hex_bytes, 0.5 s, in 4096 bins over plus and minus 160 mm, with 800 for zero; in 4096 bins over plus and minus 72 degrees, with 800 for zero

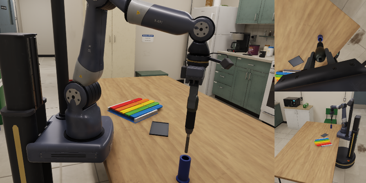R 185 224 614, 0 100 0, -36 0 -93, 34. Base. Camera 522, 1 30 95, 100 -4 0

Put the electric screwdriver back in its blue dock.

80D817B73800800800FFD800800800
